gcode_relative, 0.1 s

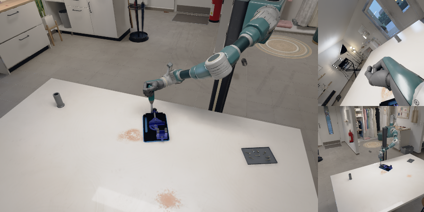R -324 -643 213, 34 -94 -10, -94 -34 2, 0, tips 35 65 102, 20 39 66, 5 36 69, -9 30 67, -20 28 66. Base. Camera 185 -1317 886, -40 63 -66, 84 54 0

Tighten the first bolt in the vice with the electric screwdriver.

G91 G1 X-0.6 Y0.2 Z2.2 A0.3 B0.0 C0.1 S0.0
